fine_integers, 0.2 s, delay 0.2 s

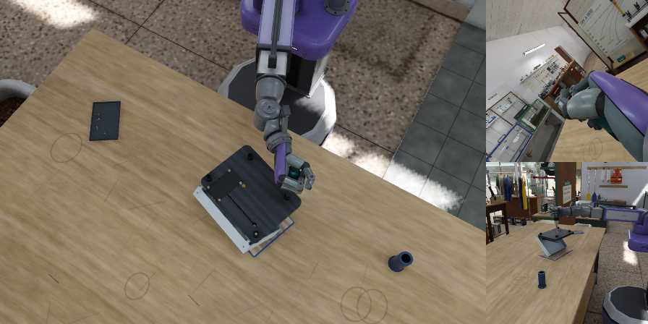R 656 428 361, 3 100 -1, 100 -3 8, 0, tips 35 65 102, 18 32 74, 6 29 74, -8 26 68, -20 27 69. Base. Camera 1023 477 1300, -33 -22 -92, -53 85 -2
65556,42833,36090,-12020,-12652,-12847,0,3533,6453,10199,1826,3192,7433,584,2886,7418,-821,2615,6831,-1957,2733,6858,0,0,0

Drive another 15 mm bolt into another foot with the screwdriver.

65485,42770,35796,-12064,-12694,-12814,0,3386,6500,10184,1863,3140,7328,597,2882,7382,-871,2607,6442,-1723,2747,5155,13,0,0
